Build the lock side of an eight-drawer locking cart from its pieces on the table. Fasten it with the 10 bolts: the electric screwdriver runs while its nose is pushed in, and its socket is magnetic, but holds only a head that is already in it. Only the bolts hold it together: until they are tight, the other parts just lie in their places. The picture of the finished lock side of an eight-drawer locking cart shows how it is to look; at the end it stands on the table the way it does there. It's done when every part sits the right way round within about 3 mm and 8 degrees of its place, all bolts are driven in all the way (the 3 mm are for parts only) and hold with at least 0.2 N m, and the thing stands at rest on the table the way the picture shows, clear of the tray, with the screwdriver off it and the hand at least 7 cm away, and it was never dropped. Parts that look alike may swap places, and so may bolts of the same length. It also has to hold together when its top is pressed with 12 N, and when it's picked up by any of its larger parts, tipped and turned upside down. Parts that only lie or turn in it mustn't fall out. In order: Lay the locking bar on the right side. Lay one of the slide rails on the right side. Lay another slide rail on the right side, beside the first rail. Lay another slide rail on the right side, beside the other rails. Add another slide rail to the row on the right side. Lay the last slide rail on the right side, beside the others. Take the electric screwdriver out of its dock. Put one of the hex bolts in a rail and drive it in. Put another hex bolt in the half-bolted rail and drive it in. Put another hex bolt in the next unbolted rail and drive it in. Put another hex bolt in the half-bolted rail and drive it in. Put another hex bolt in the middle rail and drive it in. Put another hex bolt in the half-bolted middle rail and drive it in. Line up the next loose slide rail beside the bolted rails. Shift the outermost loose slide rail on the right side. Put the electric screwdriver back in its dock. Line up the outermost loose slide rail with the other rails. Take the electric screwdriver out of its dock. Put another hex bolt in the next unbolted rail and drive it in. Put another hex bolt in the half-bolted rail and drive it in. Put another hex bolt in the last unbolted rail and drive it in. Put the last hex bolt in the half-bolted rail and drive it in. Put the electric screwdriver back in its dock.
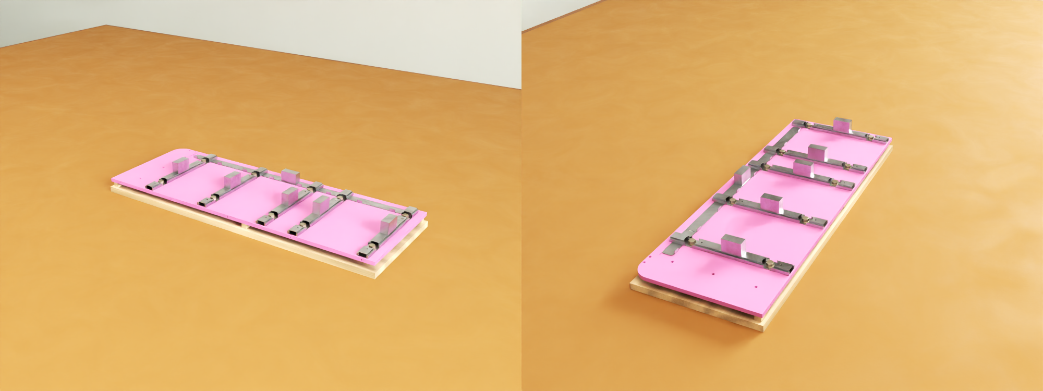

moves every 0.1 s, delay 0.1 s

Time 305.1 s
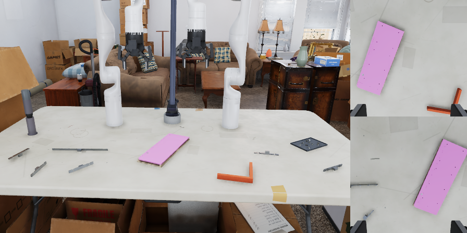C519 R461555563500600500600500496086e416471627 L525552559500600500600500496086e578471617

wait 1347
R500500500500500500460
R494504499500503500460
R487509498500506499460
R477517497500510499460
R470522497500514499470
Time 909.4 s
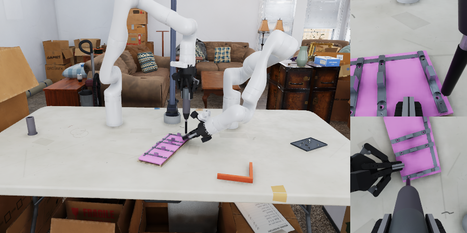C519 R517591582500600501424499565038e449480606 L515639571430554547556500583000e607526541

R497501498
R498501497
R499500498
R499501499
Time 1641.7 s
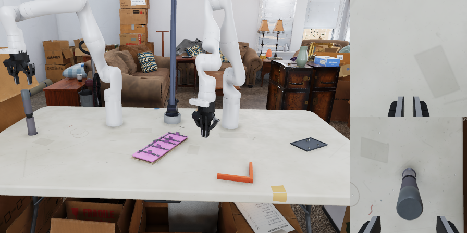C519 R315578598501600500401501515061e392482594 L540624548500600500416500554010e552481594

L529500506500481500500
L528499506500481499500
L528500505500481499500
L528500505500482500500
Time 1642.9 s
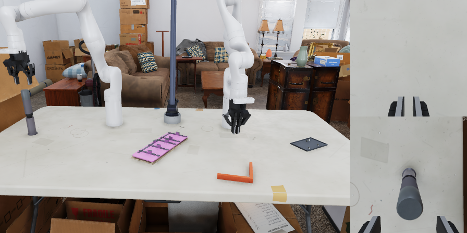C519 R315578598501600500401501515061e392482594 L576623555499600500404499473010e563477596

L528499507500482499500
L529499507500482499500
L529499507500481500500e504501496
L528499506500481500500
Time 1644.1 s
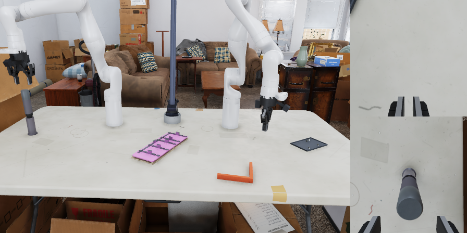C519 R315578598501600500401501515061e392482594 L610622563500600500452499412010e572478590

L529499507500481499500
L529499506500481499500
L529499505500482500500
L528499505500482500500
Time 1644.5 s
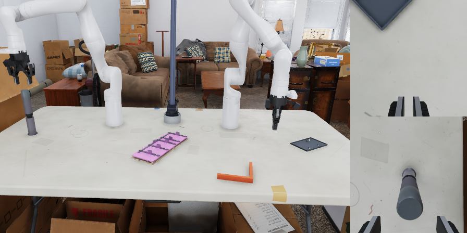C519 R315578598501600500401501515061e392482594 L624622566500600500481500402010e578481583

L528498505500481500500
L528499506500481500500
L529499506500481500500
L528499506500481500500
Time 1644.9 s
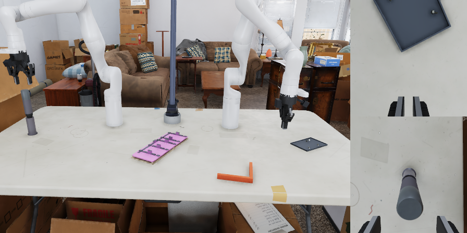C519 R315578598501600500401501515061e392482594 L634621568500600500505500400010e582483579

L528499505500481500500
L528499506500482500500e514511483
L527501506500482500500
L528503505500481500500
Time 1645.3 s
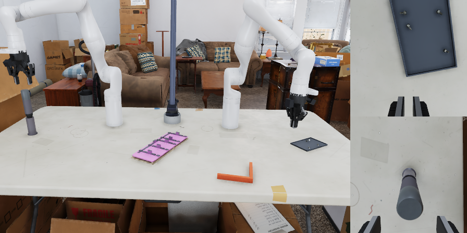C519 R315578598501600500401501515061e392482594 L646621570499600500532500405010e588487573

L527505505500481500500
L527507504500481499500
L523513504500481499500
L519519504500482500500
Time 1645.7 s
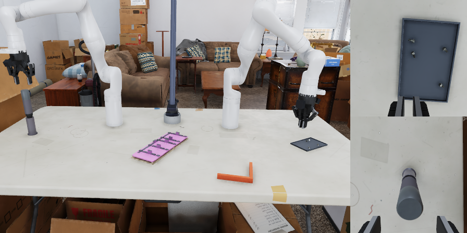C519 R315578598501600500401501515061e392482594 L657623573500600500557500418010e596493566

L511524503500483500500
L506527501499485500500
L501527500499490500500
L501524501
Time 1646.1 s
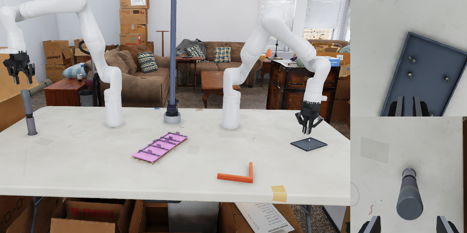C519 R315578598501600500401501515061e392482594 L663634574499600500577500436010e606503558

L499515500
hold
hold
hold
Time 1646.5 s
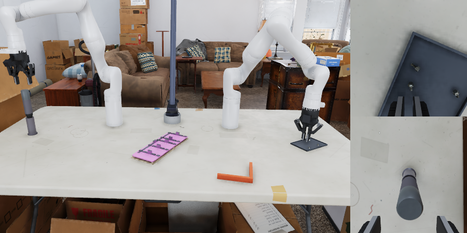C519 R315578598501600500401501515061e392482594 L663639574499600500578500438010e609505557

hold
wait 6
R500505500
R500513501
R501522501
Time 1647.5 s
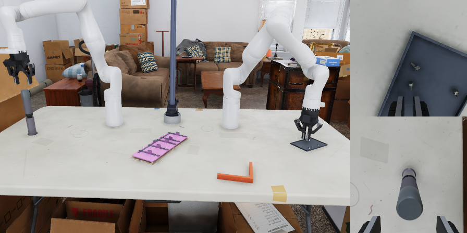C519 R315578598501600500401501515061e392482594 L663639574500600499578500437010e608505557

R501527501
R501529501
R500529501e493507490
R499524500
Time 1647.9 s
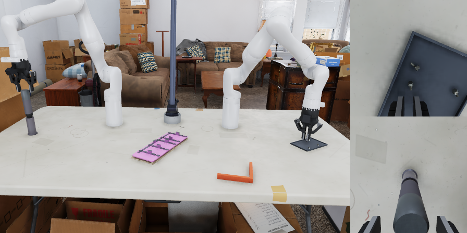C519 R316589598501600500401501515061e389484591 L663639574500600499578500437010e608505557

R499519500
R500511500
R500505500
hold
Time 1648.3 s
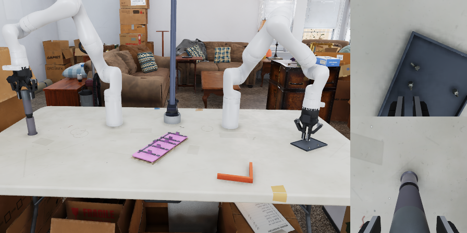C519 R316598598501600500401501515061e386487588 L663639574500600500578500437010e608505557

hold
R500500500500500500460
R500500500500500500460
R500500500500500500460
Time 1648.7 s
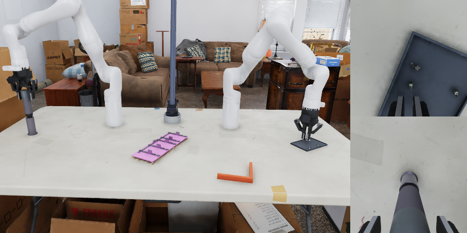C519 R315598598501600500401501515042e386487589 L663639574500600500578500437010e608505557

R500500500500500500460
R500500500500500500490
R500500500500500500490
R500500500500500500490
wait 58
L501500500
L503502501500498500500
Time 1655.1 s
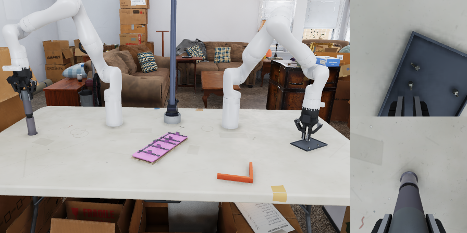C519 R315598598501600500401501515038e386487589 L663639574500600499578500437010e608505557

L504505501500496500500
L503505501500495500500
L502504501
L502504501
